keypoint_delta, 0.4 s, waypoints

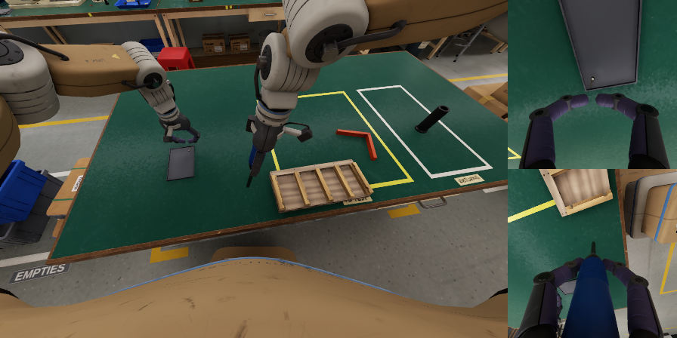R 5 350 243, -18 98 -2, -17 -5 -98, 24, tips 0 -20 146, 0 21 146. L -255 492 437, 1 99 12, -100 1 -2, 9, tips 0 13 130, 0 -13 131. Base. Head 0 57. Camera 531, 0 84 54, 100 0 0

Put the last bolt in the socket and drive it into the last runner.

R501516500497499485502501514t500527486i500461478 L500500500495500500504500500t500500500i500501500
